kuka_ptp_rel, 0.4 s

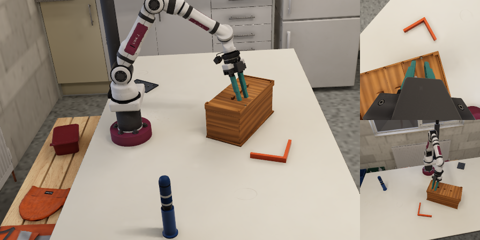R joints -2 25 100 -35 51 56, 457 -44 184, 24 -25 -94, -79 -62 -4, 22. Camera 363 -1603 975, -8 87 -49, 100 5 -8

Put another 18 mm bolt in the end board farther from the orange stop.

PTP_REL {A1 0.32, A2 -5.38, A3 2.64, A4 23.36, A5 6.59, A6 -12.68}
